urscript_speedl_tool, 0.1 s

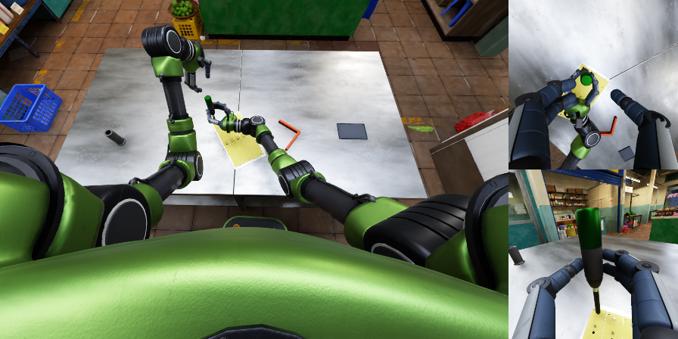R -199 681 568, -73 0 68, 68 0 73, 23, tips 0 -21 145, 12 19 146, -12 19 146. L -205 530 577, -1 99 17, 54 -14 83, 50, tips 0 34 145, 12 -33 146, -12 -32 146. Base. Camera 1576, 0 93 36, 100 0 0

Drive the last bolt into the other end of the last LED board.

speedl(in_tool([0.000, 0.000, 0.000, 0.00, 0.00, 0.00]), a=5) # right
rq_move(239) # right
set_thumb([0.000, 0.000, 0.000]) # right
set_index([0.000, 0.000, 0.000]) # right
set_middle([0.000, 0.000, 0.000]) # right
speedl(in_tool([0.000, 0.000, 0.000, 0.00, 0.00, 0.00]), a=5) # left
rq_move(154) # left
set_thumb([0.000, 0.000, 0.000]) # left
set_index([0.000, 0.000, 0.000]) # left
set_middle([0.000, 0.000, 0.000]) # left
set_base([0.000, 0.000, 0.00])
